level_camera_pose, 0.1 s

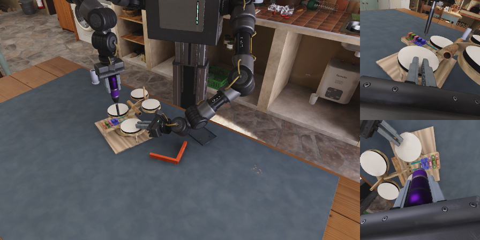R -284 565 933, 0 100 0, -82 0 -57, 35. L -183 732 888, -91 23 33, 34 0 94, 8. Camera 823, 0 62 78, 100 0 0
R429641483500600500418500443035 L454683472409523533534500594008

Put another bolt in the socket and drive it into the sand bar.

R423643486500600500418500443025 L454684472409523533534500594009
